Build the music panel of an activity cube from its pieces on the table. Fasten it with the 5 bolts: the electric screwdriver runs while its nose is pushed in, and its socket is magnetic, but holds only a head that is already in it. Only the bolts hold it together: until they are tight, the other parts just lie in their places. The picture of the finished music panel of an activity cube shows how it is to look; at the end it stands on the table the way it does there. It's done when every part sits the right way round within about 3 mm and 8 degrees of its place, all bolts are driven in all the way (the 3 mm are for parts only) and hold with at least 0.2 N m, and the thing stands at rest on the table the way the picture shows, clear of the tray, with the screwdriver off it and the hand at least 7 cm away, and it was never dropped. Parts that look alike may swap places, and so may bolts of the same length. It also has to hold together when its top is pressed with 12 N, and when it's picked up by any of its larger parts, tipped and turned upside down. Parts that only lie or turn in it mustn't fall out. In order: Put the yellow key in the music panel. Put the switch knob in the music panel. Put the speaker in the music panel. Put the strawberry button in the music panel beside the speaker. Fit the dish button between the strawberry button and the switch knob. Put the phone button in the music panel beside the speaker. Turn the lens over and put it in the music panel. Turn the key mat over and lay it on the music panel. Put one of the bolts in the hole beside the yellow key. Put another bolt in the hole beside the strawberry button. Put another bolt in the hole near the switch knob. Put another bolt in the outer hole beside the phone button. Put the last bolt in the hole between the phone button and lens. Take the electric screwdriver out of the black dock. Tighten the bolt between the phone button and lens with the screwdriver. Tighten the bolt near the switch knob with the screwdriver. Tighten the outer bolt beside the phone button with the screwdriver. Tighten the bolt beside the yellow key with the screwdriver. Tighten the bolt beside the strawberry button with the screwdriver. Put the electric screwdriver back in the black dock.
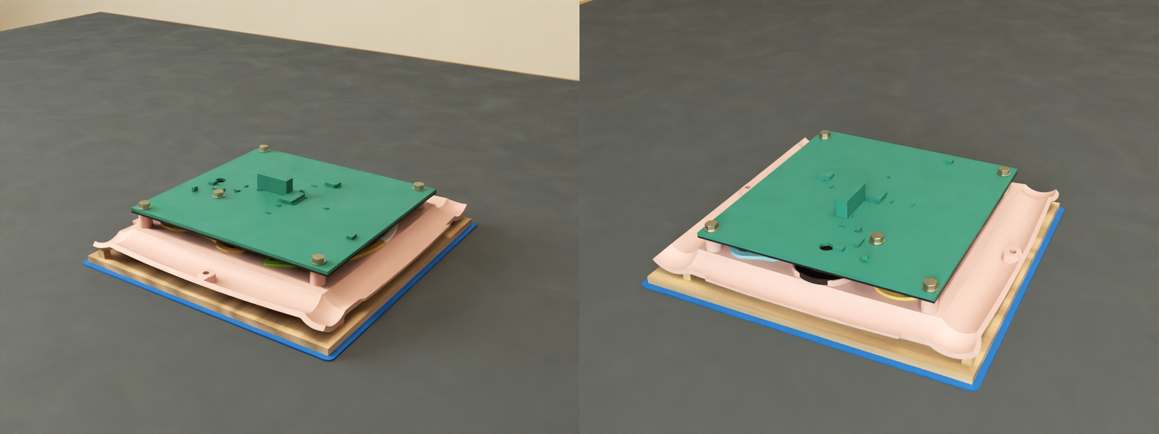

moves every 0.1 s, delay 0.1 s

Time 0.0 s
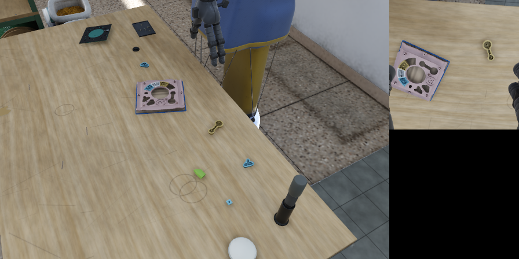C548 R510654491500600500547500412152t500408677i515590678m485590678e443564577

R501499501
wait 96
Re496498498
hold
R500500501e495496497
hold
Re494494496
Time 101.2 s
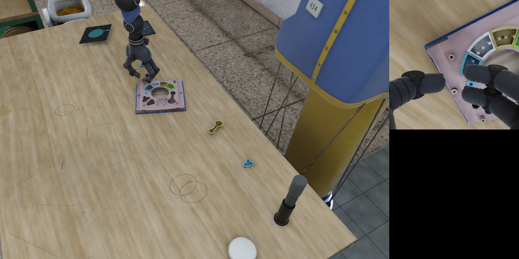C548 R442713520500600500592500460020t500478658i515521660m485521660e478583609

R487498542t500499500i500501500
R487499543
R488499544501501501500m500501500
R488498544t500499500i500501500
R488497544500501500500
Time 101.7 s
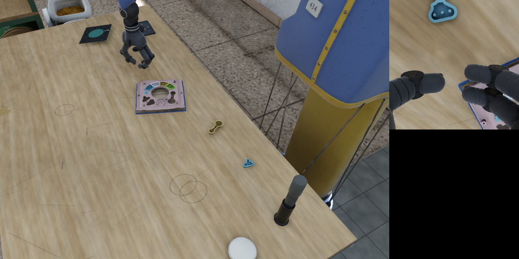C548 R434713544500600500591500459021t500477658i515521660m485521660e492586624

R488497544t500499500m500501500
R489498543501501501500
R489498543501502501500t500499500i500501500m500501500
R488499545
R488499544t500499500i500501500m500501500
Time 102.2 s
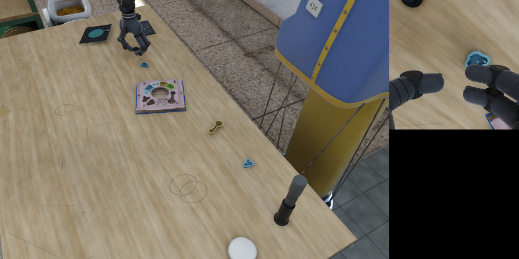C548 R428713567500600500590500457023t500476658i515522660m485522660e504588634

R487499542
R487499539501501500500
R489499535t500499500i500501500
R492499527500501501500m500501500
R496500519
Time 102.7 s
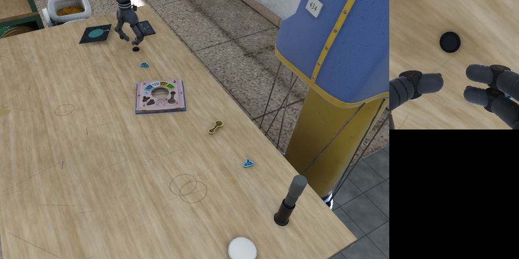C548 R420714591501600500590499456025t500475658i515523660m485523660e510589638

R499500511
R500499503
hold
hold
hold
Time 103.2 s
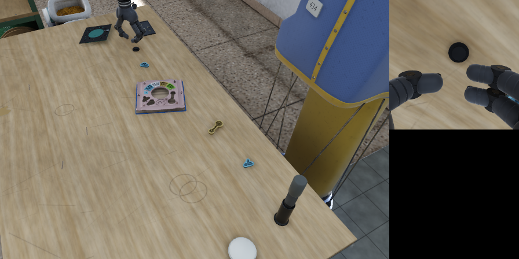C548 R419714595500600500590500456026t500475658i515524660m485524660e511590639

hold
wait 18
R503501501
R505508503
R506514505
R507518506
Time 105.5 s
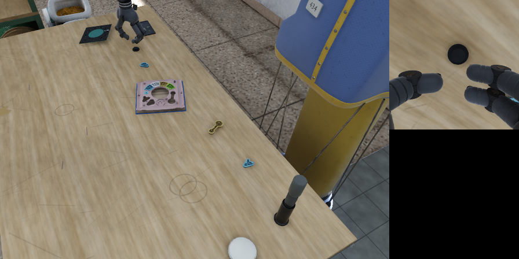C548 R420716596500600500590500456026t500475658i515524660m485524660e511590639

R507519506
R506516504
R504512502
R503509501
R502506500
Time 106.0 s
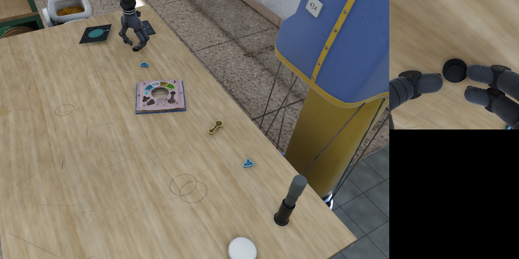C548 R422726599500600500590500456026t500475658i515524660m485524660e511591639

R501505500
R501504500
hold
hold
hold
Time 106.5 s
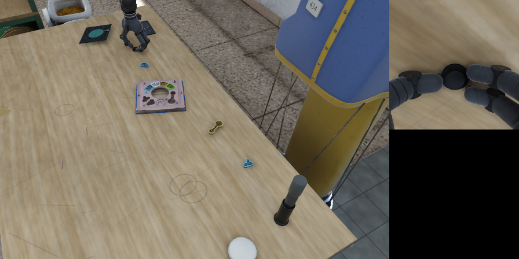C548 R422730599500600500590500456026t500475658i515524660m485524660e510592638

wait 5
R502498500
R502497500
R502497500
hold
hold
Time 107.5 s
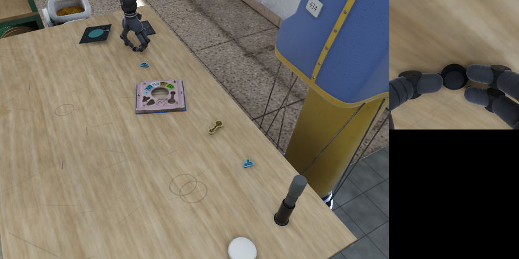C548 R423729599500600500590500456026t500475658i515524660m485524660e511591639

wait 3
Rt500503500i500497500m500497500
Rt500505500i500495500m500495500
Ri500495500m500495500
Rt500503500i500495500m500495500
Rt500502501i500495500m500495500
Rt500502500i500495500m500495500
Rt500503500i500495500m500495500
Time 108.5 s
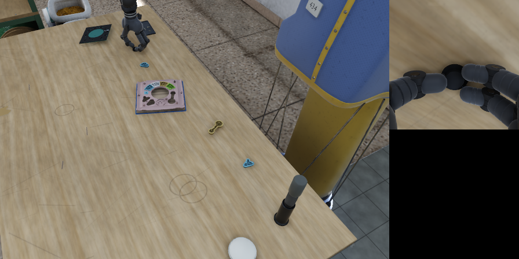C548 R423729599500600500590500456015t500480658i515517660m485518660e511591639

Rt500500499i500499499m500499499
Rt500502498i500498498m500498498
hold
Rt500504498i500497499m500497499
hold
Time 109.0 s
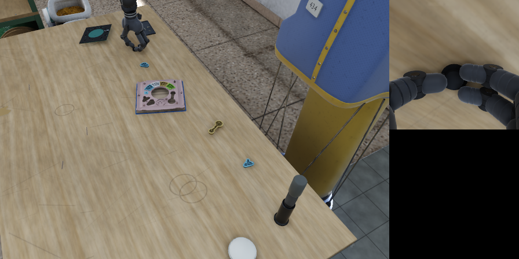C548 R423729599500600500590500456013t500480658i515516660m485516660e511591639

hold
hold
hold
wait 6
R502494498
R503486496
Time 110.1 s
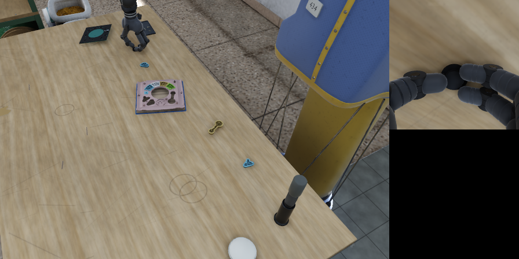C548 R423729599500600500590500456013t500480659i515516660m485516660e511591639

R505477490501501500500
R507471482
R510471473
R515478465
R518484459500501499500
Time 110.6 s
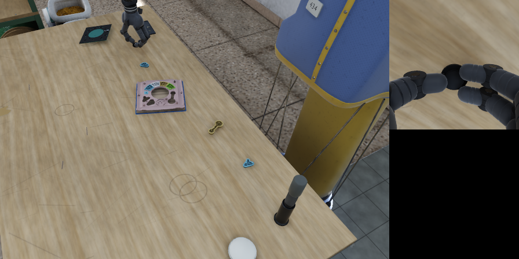C548 R426717590499600501589501455013t500480659i515516660m485516660e514590641

R518490456
R517494455
R519498455
R519499456t500503499e483497488
R519499455
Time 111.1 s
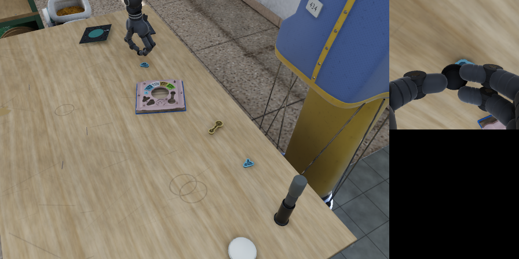C548 R436714565500600501589500454013t500480659i515516660m485516660e508590637

R519499455499501500500
R517498454e478499483
R517496453
R519496452
R522497453500501499500e474498476
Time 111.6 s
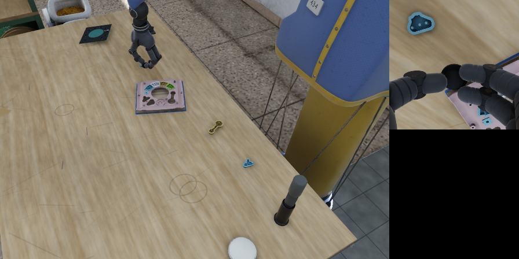C548 R444713542500600501588501453013t500480659i515515660m485516660e496589628

R521495454
R520496455e474498474
R521500455
R520500454
R521501454500501500500e473500465
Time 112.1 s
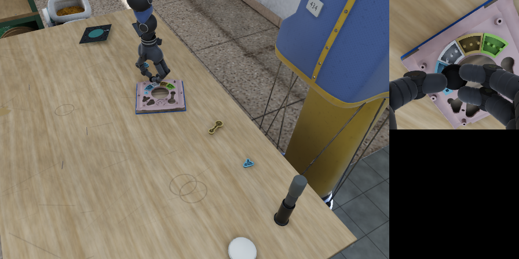C548 R456713514500600501588500452013t500480659i515515660m485516660e481588613

R519505459
R517509464
R513511471e484507476
R508509479
R504506489
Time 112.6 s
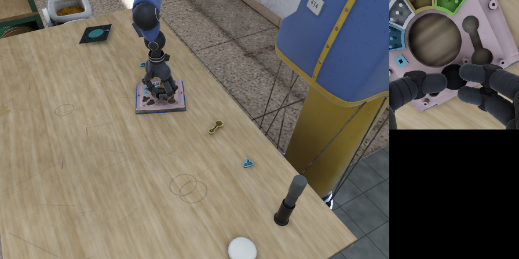C548 R464718494500600501587501451013t500480659i515515660m485516660e467590593

R502501495
hold
hold
hold
hold
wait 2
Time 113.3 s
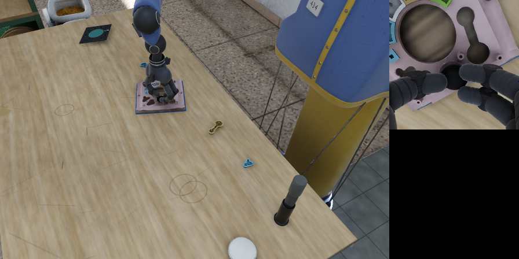C548 R465719492500600501587500452013t500480659i515515660m485516660e465591590

hold
hold
Rt500504498
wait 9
R500501500
R499505499499500500500
R500506499
R501505500
R501502499
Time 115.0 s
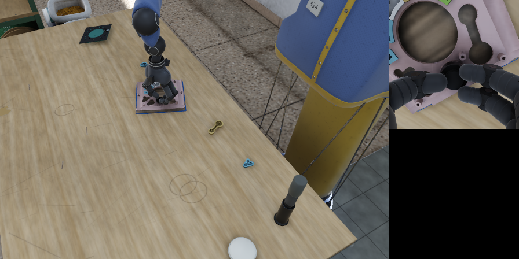C548 R464721492500600500587500451013t500480659i515515660m485516660e465593590

R501500499
hold
hold
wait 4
R501499500
R502500500
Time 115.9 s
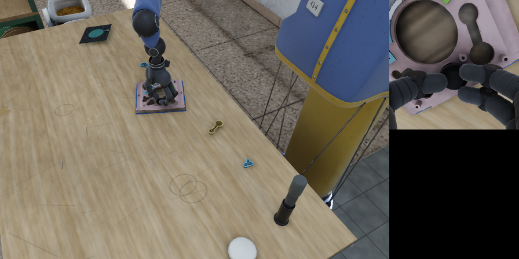C548 R464722492500600500587500452013t500480659i515515660m485516660e465593590

R502501499i500498499
R501501498
R501501499
R501501500
R501501500
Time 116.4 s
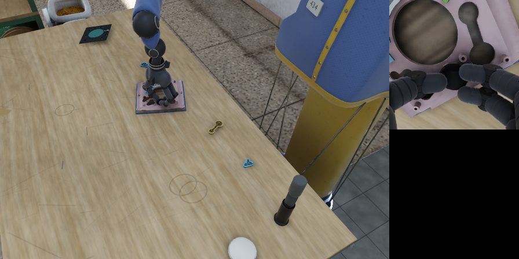C548 R464723492500600500587500452013t500480659i515515660m485516660e465594590

R501501500
hold
hold
Rt500503499
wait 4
Rt500501499i500499499m500498499
Rt500501500i500499500m500499500
Rt500498500i500502500m500502500
Rt500497500i500503500m500503500
Rt500495500i500505500m500505500
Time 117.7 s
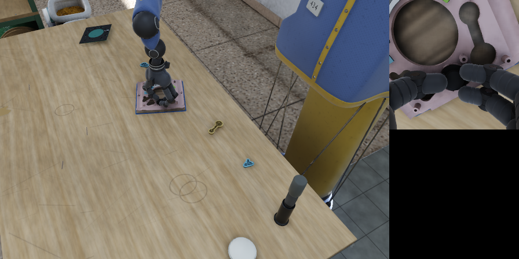C548 R464724492500600500587500452014t500480658i515516660m485517661e465594590

Rt500498500i500505500m500505500
hold
Rm500501499
R501495500
R501488501
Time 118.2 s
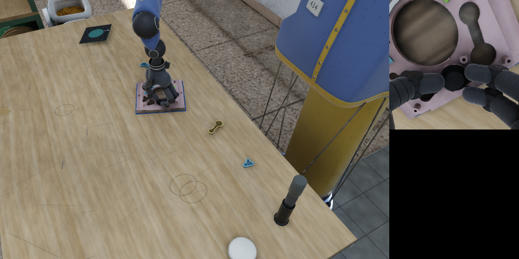C548 R464724492500600500587500452022t500477658i515522661m485522660e465594590

R501487501t500506500i500494499m500495500
R501492499
Rm500495500
Rt500503500i500495500m500495500
Rt500502500m500496500
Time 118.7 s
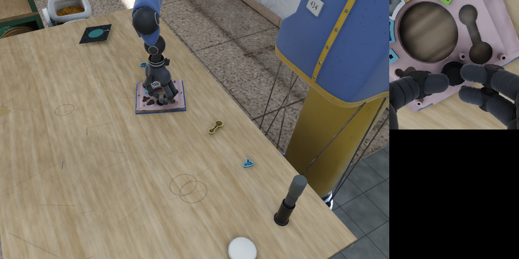C548 R464720492500600500587500452012t500482658i515516660m485517660e466593591

Rt500503500m500497500
Rt500501499
Rt500505497i500495498m500495498
R502499500t500509495i500492496m500492496
R502500499m500492496
Rt500497503i500503502m500503502
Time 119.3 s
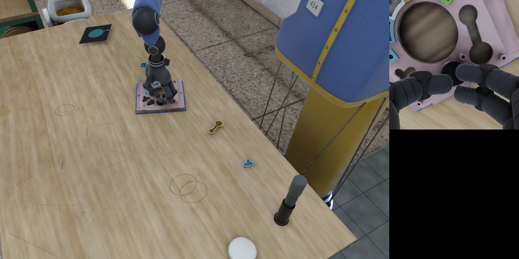C548 R464721492500600500587500451000t500489656i515509658m485509658e466593591

hold
R501499500
Rt500498501
hold
hold
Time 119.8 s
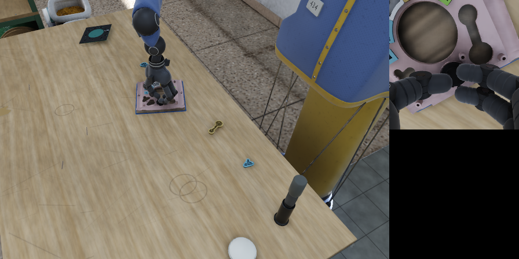C548 R464721492500600500587500451003t500486659i515512660m485512660e466593591

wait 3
R502500499
R502501499
R501502500
R501501500
R501501499
R501501499
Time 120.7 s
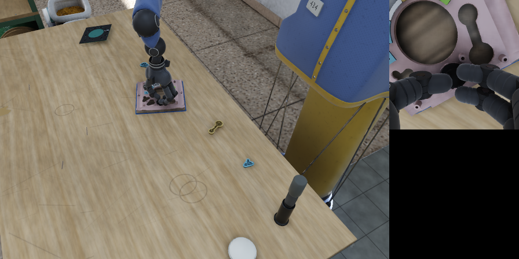C548 R464722492500600500587500451003t500486659i515512660m485512660e466594591

R501501499
R501501499
R501501499
R501498500
hold
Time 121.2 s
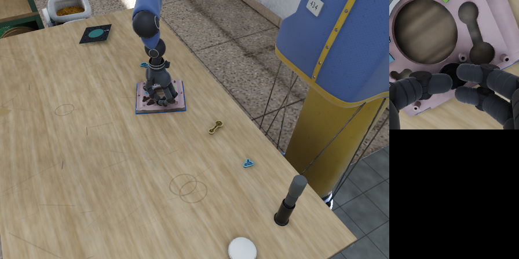C548 R464723492500600500587500451003t500486658i515512660m485512660e465594590

hold
hold
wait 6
R501497499
R502493499t500494500i500506500m500506500
R502484499t500489500i500511500m500511500
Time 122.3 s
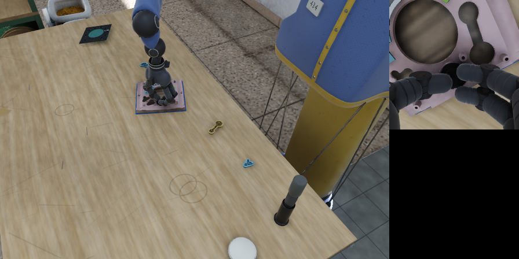C548 R464723492500600500587500451003t500486658i515512660m485512660e465594590

R502480499
R501487499
hold
hold
hold
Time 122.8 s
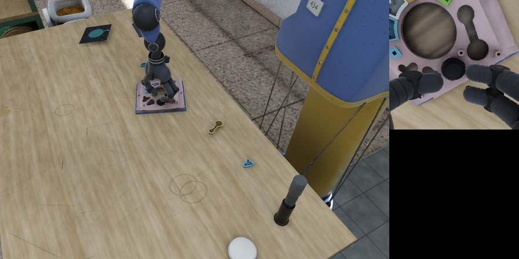C548 R464717492500600500587500451025t500475658i515523660m485523660e466592591

hold
hold
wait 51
R501498500500502500500
R500495503500506500500
R498492509500512500500t500499500i500501500m500501500
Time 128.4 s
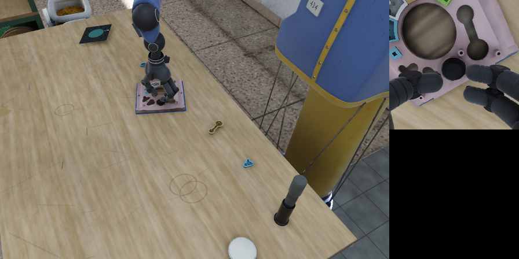C548 R464717492500600500586500449025t500475658i515523660m485523660e466592591

R494491517500518500500
R490491526500521500500i500502500m500501500
R486493536500521500500i500501500m500501500e522495532
R483495541500520500500i500501500m500501500
R483496541500519500500
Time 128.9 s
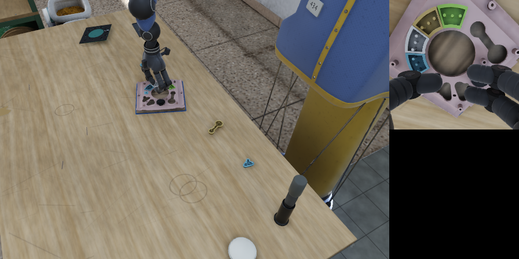C548 R458713506501600500563499422027t500474658i515524660m485524660e474590603

R485497541501519500500t500498501i500501500m500501500
R485499540501520500500m500501500
R485500539501522500500t500498500i500502500m500502500e523498525
R484500540501524501500
R483499541500525501500
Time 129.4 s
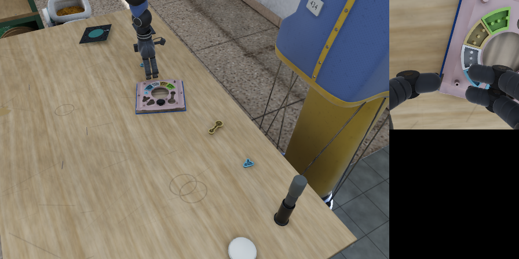C548 R449713529501600500527500404031t500472659i515526660m485526660e488589620

R483499542500524500500t500499500
R483498543501523500500i500501500m500501500
R483499542501521501500
R483499539500518501500t500499500i500501500m500501500
R486499536500518501500
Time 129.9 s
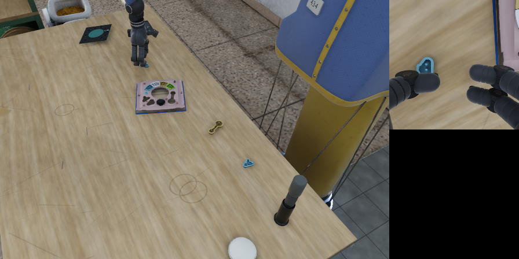C548 R439713553501600499483500401033t500471659i515527660m485527660e500589631

R490500530501517500500
R493501520501515500500
R496502510501512501500
R499501504500506501500
hold
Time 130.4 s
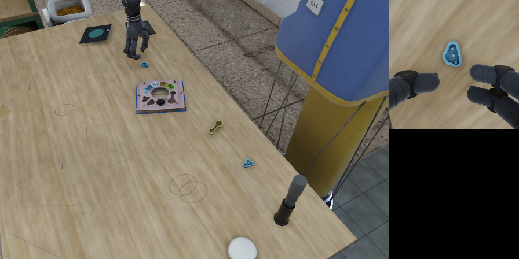C548 R434715565501600500457500410034t500471659i515528660m485528661e506589635

hold
hold
hold
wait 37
R504504499
R506510498
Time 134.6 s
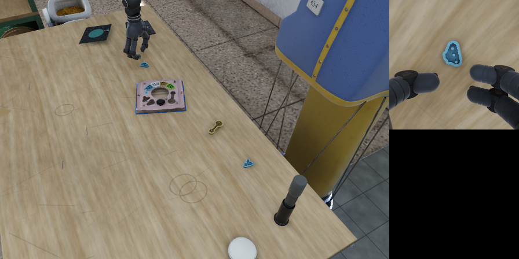C548 R434715565500600499457500410034t500471659i515528660m485528661e506589636

R507516497
R508520496501499500500
R508519497
R506515498
R505511499
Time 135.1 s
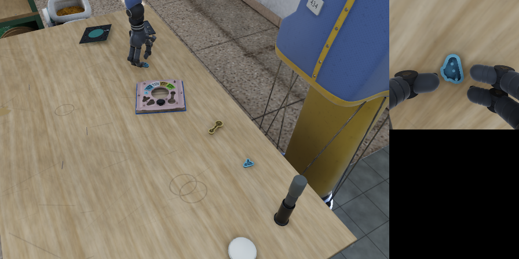C548 R437724564501600500458501409034t500471659i515528660m485528661e504591634

R503508499
R502506500
R502505500
hold
hold
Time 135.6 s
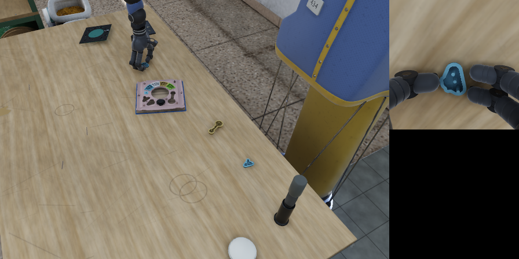C548 R438730564501600500458501409034t500471659i515528660m485528661e503592633

R501498500
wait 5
R501497499
R500497499
hold
hold
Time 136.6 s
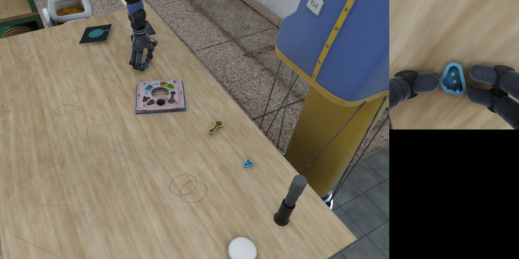C548 R438730564501600500458501409034t500471659i515528660m485528661e503592633

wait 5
Rt500506500i500495500m500494500
hold
Ri500495500
Rt500498500i500495500m500500499
Ri500495500
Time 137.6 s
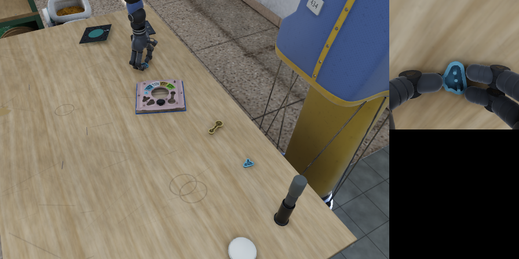C548 R438730564501600500458501409026t500475659i515523660m485524661e503592633

Ri500495500
R501498500i500495500
Rt500501500i500499500
Rt500504499i500499499m500498500
Rt500505498i500499498m500497499
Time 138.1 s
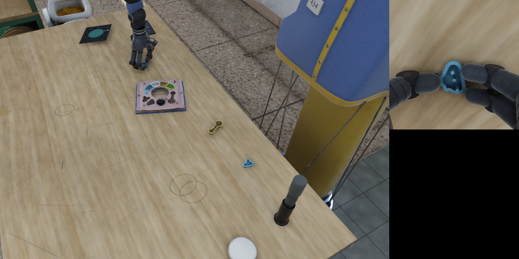C548 R438730564501600500458501409026t500473659i515518661m485524660e503592633

hold
Rt500503499i500498499
hold
Rm500498500
hold
R502494498500498500500i500497500
